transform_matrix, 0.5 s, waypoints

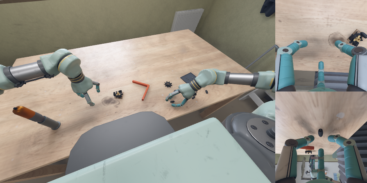R 315 -324 791, 9 61 -79, -79 53 31, 44, tips 0 -30 147, 26 15 146, -26 15 146. L 458 129 858, 0 0 -100, 56 -83 0, 84, tips 0 50 146, 43 -25 147, -43 -25 146. Base. Camera 93 -25 1328, 54 -19 -82, -33 -94 0
right matrix: -0.603 -0.793 0.093 0.315 -0.597 0.525 0.606 -0.324 -0.530 0.310 -0.790 0.791; gripper: 0.044; thumb: 0.000 -0.030 0.147; index: 0.026 0.015 0.146; middle: -0.026 0.015 0.146
left matrix: 0.825 0.565 -0.001 0.458 0.565 -0.825 0.003 0.129 0.001 -0.003 -1.000 0.858; gripper: 0.084; thumb: 0.000 0.050 0.146; index: 0.043 -0.025 0.147; middle: -0.043 -0.025 0.146
base: 0.000 0.000 0.000

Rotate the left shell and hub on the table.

right matrix: -0.603 -0.793 0.093 0.315 -0.597 0.525 0.607 -0.324 -0.530 0.310 -0.789 0.790; index: 0.026 0.015 0.147
left matrix: 0.869 0.495 0.003 0.480 0.495 -0.869 0.006 -0.016 0.006 -0.004 -1.000 0.827; thumb: 0.000 0.049 0.146; index: 0.044 -0.025 0.147; middle: -0.044 -0.024 0.146
